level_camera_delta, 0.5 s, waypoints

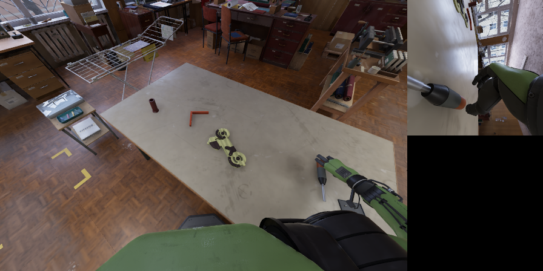R 620 646 295, 37 67 65, -72 -24 65, 52, tips 15 13 124, 24 80 125, 6 80 125, -10 40 66. Base. Head -5 54. Camera 1473, 0 81 59, 100 0 0

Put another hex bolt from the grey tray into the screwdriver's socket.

R439501465512465498501t501499500i500500500m500500500r500501499 B500500500 E498497
